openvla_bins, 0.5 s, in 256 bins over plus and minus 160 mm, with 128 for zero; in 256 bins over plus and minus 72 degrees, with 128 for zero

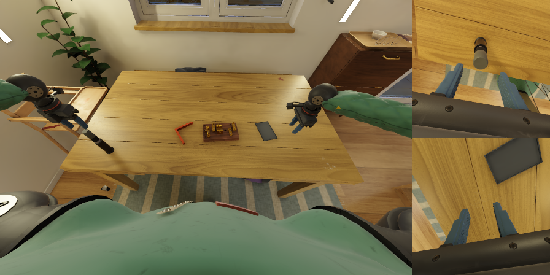R 456 -52 716, 0 54 84, 4 -84 54, 40. L -596 -54 638, 1 54 84, 100 3 -3, 60. Camera 764, 0 -54 -84

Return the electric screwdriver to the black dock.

done
